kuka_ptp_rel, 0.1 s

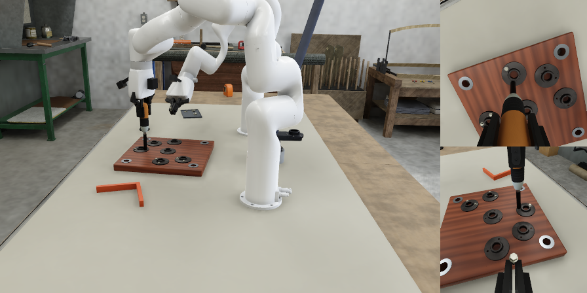R joints 20 -16 -24 160 73 50 49, 391 -202 138, 23 78 -58, 95 -32 -6, 3. L joints 52 13 -16 109 5 59 10, 472 7 186, 0 -1 -100, -41 -91 1, 31. Camera 164 1414 565, 2 -94 -34, -100 -3 2

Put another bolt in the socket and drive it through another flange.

R: PTP_REL {A1 0.93, A2 0.56, A3 0.34, A4 -0.22, A5 2.00, A6 0.80, A7 -1.98}
R: GRIP(0.2)
L: GRIP(19.6)
